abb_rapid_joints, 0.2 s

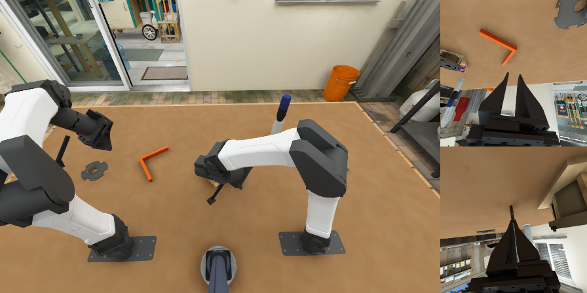R joints 61 18 109 69 134 112, 276 -90 799, 52 -50 -69, 70 72 0, 4. L joints -24 -4 98 72 64 -60, 341 380 930, 38 -32 -87, 63 78 0, 20. Camera -82 -2 1403, 66 -2 -75, -3 -100 0
T_ROB_R: MoveAbsJ [61.4,17.6,108.8,69.3,134.1,111.8], vmax, fine, tool0;
T_ROB_R: g_MoveTo 3.6;
T_ROB_L: MoveAbsJ [-24.1,-3.9,97.9,71.7,63.5,-59.7], vmax, fine, tool0;
T_ROB_L: g_MoveTo 20.1;

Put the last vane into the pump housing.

T_ROB_R: MoveAbsJ [61.2,17.1,107.7,70.5,133.7,111.3], vmax, fine, tool0;
T_ROB_R: g_MoveTo 0.3;
